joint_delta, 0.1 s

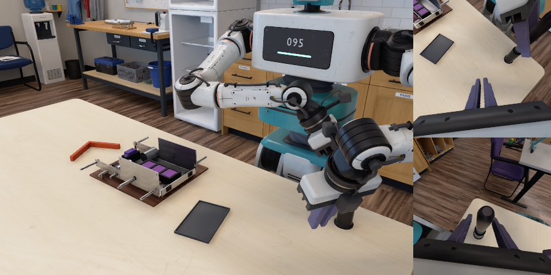R joints 68 -3 -88 104 70 -57 -2, 228 247 135, -18 62 -76, 96 29 0, 60. L joints 62 49 -60 88 98 -103 96, 424 235 127, -32 -30 -90, -82 56 11, 9. Torso joints 350. Base. Camera 990 442 577, -67 -61 -42, -67 74 -1

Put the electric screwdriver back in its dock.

R506508507511507494501500 L500500500500500500500501 B500500500
